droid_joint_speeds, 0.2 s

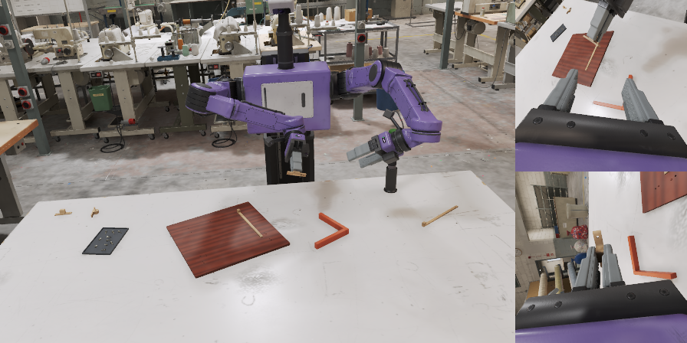R joints 104 15 68 118 -6 108 155, 524 15 950, 93 0 -38, -36 -26 -90, 11. L joints 116 17 9 44 82 -127 64, 597 194 1011, -30 -81 -50, -58 57 -58, 67. Torso joints 680. Base. Camera 1801 -17 1562, -90 -7 -43, -4 100 -7

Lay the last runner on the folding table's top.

[-0.28, 0.06, 0.28, -0.54, 0.44, -0.19, 0.04, 1.00, -0.21, -0.02, -0.02, -0.37, -0.19, -0.35, -0.36, 0.33, 0.001, 0.000, 0.000, 0.00]
